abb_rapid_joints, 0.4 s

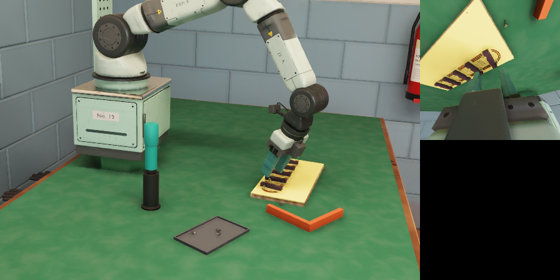R joints 8 61 -6 87 16 57 8, 452 -95 68, -35 22 -91, -54 -84 0, 42. Camera 577 -1385 552, -21 93 -31, 97 24 4
MoveAbsJ [8.2,61.1,-6.1,86.7,16.3,56.9,8.5], vmax, fine, tool0;
g_MoveTo 42.1;

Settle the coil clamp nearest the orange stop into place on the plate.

MoveAbsJ [7.0,62.7,-5.7,84.2,9.5,60.5,0.9], vmax, fine, tool0;
g_MoveTo 44.1;
